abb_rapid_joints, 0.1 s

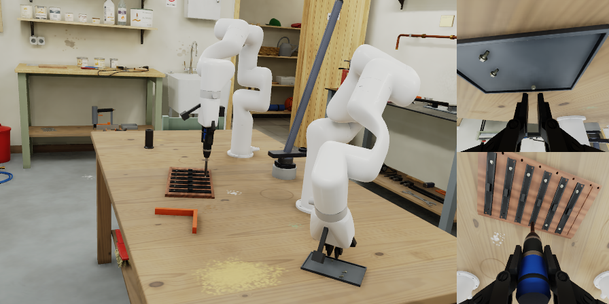R joints 48 1 2 124 -1 55 50, 356 19 180, 1 0 -100, 0 -100 0, 31. L joints 74 -31 -129 121 -33 74 3, 219 667 46, -40 -30 -87, 59 -81 0, 13. Camera 873 1490 560, -37 -89 -27, -93 36 7
T_ROB_R: MoveAbsJ [47.6,0.7,2.4,124.3,-0.7,54.9,50.3], vmax, fine, tool0;
T_ROB_R: g_MoveTo 31.3;
T_ROB_L: MoveAbsJ [74.1,-31.3,-129.4,121.0,-33.4,73.8,2.8], vmax, fine, tool0;
T_ROB_L: g_MoveTo 13.0;

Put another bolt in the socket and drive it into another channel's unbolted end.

T_ROB_R: MoveAbsJ [47.6,0.6,2.4,124.2,-0.6,55.1,50.3], vmax, fine, tool0;
T_ROB_R: g_MoveTo 0.0;
T_ROB_L: MoveAbsJ [74.3,-31.5,-129.5,121.3,-33.8,73.4,2.9], vmax, fine, tool0;
